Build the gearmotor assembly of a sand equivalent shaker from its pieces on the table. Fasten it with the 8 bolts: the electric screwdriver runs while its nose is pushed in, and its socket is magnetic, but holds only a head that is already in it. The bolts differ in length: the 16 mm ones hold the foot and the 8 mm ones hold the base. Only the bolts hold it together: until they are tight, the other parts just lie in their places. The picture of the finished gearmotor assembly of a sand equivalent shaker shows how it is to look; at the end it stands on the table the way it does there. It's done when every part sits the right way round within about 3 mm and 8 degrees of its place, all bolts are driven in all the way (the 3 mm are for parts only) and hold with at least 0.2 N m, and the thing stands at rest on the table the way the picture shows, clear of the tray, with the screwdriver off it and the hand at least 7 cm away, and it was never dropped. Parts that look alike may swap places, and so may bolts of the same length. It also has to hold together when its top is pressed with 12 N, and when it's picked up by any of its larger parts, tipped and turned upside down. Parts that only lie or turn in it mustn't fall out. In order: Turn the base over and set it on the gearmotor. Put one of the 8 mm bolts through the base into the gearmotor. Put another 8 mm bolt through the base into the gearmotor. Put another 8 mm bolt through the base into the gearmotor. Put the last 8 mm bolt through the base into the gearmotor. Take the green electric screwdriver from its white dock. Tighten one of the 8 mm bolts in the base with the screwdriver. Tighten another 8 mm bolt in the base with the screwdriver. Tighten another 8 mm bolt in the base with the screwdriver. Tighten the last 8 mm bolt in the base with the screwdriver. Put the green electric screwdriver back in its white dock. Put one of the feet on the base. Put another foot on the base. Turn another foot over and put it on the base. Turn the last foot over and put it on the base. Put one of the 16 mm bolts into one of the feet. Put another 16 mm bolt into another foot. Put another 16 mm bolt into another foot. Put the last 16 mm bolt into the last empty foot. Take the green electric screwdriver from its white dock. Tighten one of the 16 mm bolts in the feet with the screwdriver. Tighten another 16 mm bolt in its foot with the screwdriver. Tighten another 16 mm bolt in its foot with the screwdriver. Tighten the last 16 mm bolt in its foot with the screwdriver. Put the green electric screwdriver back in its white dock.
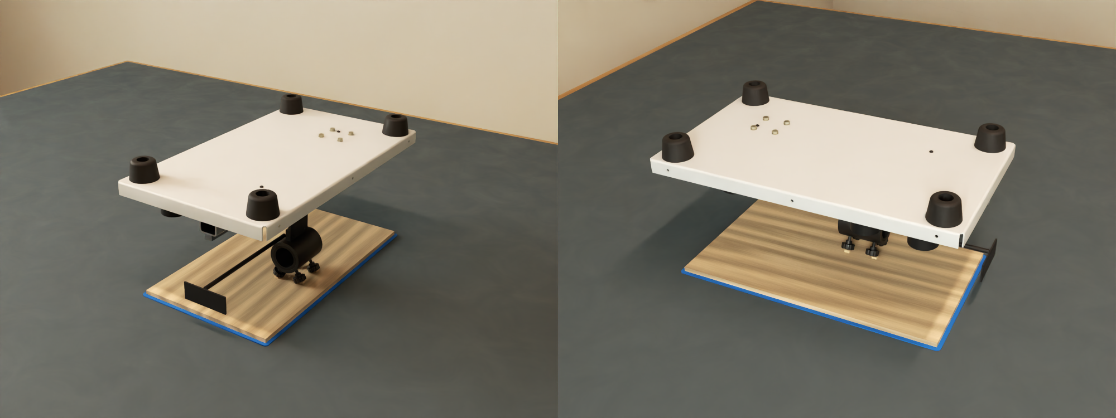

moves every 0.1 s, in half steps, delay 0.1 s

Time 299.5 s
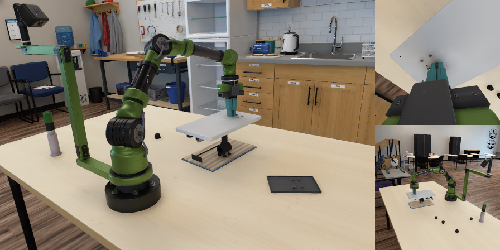C519 R541590536502600492406500466006e476516500

hold
hold
R500502500
hold
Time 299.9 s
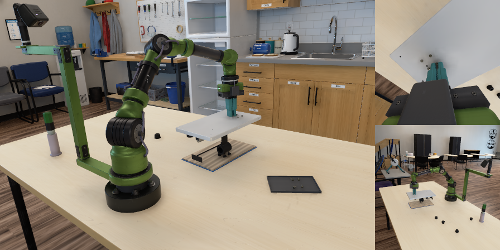C519 R541590536502600492406500466006e476516500

R500504500
R500504500500500500505
hold
hold
hold
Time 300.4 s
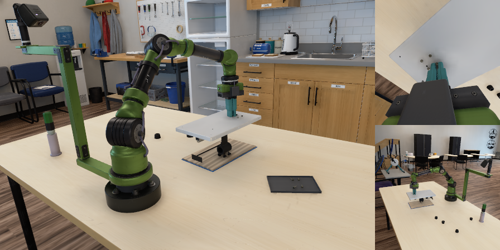C519 R541590536502600493406500466008e476516500

hold
hold
hold
hold
